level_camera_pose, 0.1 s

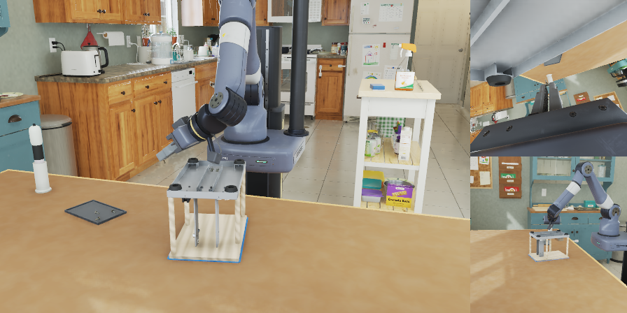R -181 298 1047, -73 59 34, -42 -1 -91, 6. Base. Camera 484, 0 28 96, 100 0 0
R455575512427559534458499409006 B500500500

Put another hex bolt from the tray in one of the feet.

R464571504416545530467500406000
